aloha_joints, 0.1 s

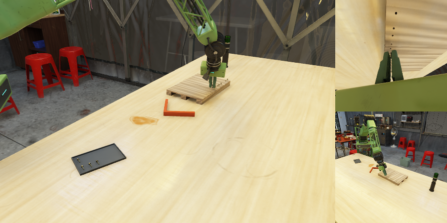R joints -11 61 81 36 28 -78, 1037 256 46, 19 32 -93, -84 54 1, 6. Torso joints 688. Base. Camera 497 -801 506, 25 85 -45, 96 -28 0
[-0.190, 1.064, 1.413, 0.637, 0.480, -1.354, 0.06, 0.688, 0.000, 0.000, 0.000]

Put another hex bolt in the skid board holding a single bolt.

[-0.189, 1.068, 1.415, 0.644, 0.474, -1.363, 0.00, 0.688, 0.000, 0.000, 0.000]
